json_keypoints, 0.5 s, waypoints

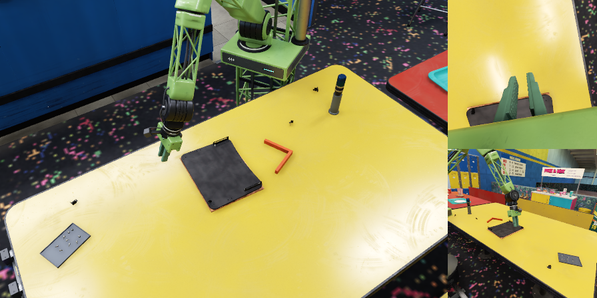R 899 26 887, 26 -25 -93, -51 -85 9, 18. Base. Camera 1606 722 1971, -58 -35 -73, -49 87 -3
{"arm": {"points": [868.2, 55.8, 999.5, 908.8, 42.1, 885.8, 889.3, 9.7, 889.1]}, "base": [0.0, 0.0, 0.000]}

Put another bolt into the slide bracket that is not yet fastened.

{"arm": {"points": [937.7, 33.6, 999.2, 980.1, 16.1, 886.3, 979.8, -24.3, 900.6]}}
